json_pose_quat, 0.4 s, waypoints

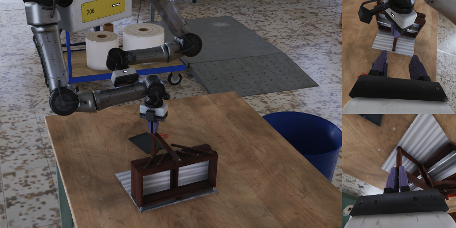R 321 24 182, -1 1 -100, 90 44 0, 6. L 167 61 269, 82 -26 -50, -31 -95 0, 54. Base. Camera 1549 -1258 1174, -59 66 -46, 74 67 2
{"right": {"position": [0.321, 0.024, 0.182], "rotation": [0.005, -0.532, -0.847, 0.000], "gripper": 0.006}, "left": {"position": [0.167, 0.061, 0.269], "rotation": [0.076, 0.856, -0.135, 0.492], "gripper": 0.054}, "base": [0.000, 0.000, 0.000]}

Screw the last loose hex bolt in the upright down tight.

{"right": {"position": [0.322, 0.024, 0.183], "rotation": [0.002, -0.295, -0.955, -0.001], "gripper": 0.021}, "left": {"position": [0.168, 0.061, 0.269], "rotation": [0.076, 0.856, -0.135, 0.493]}}
